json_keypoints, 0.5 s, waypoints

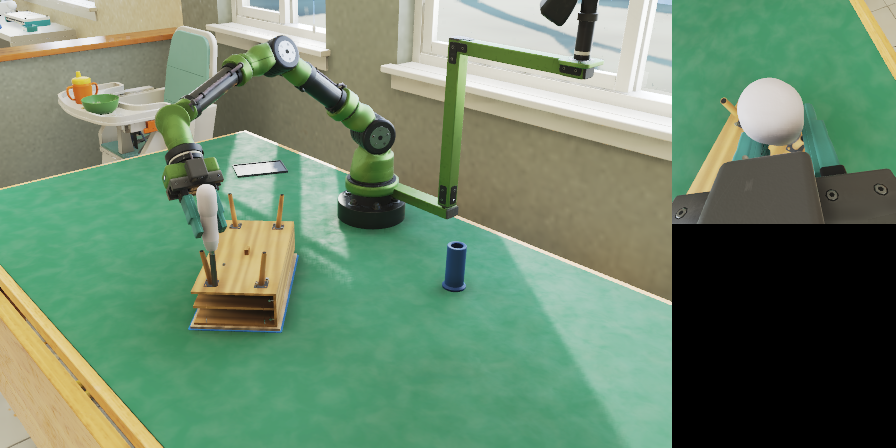R 552 161 196, 13 70 -70, 98 -18 0, 33. Camera 1105 1139 717, -59 -68 -42, -76 66 0
{"arm": {"points": [536.9, 76.4, 280.2, 526.3, 165.6, 196.3, 578.5, 156.3, 196.6]}}

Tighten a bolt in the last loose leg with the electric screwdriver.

{"arm": {"points": [536.7, 77.1, 270.4, 541.6, 162.4, 185.6, 561.3, 158.9, 185.5]}}
